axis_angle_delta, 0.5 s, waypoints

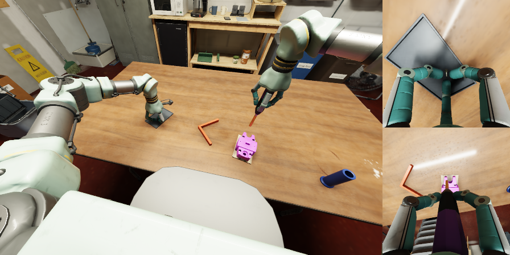R 542 -171 224, 0 0 -100, -70 -72 0, 26, tips 0 -19 145, 20 11 145, -18 10 145. L 559 320 2, 0 0 -100, -53 -85 0, 15, tips 0 16 132, 13 -8 132, -14 -8 132. Base. Camera 101 17 565, 61 14 -78, 22 -98 0

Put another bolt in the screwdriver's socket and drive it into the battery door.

right position: 0.1 0.0 0.1; gripper: 1.1; thumb: 0.2 2.4 -1.4; index: -3.4 -2.2 -2.8; middle: 2.6 -1.2 -1.6
left position: 0.0 0.0 -0.4; gripper: 1.2; thumb: 0.0 -0.1 0.1; index: -0.2 0.1 0.0; middle: 0.3 0.1 0.0
base: 0.0 0.0 0.0
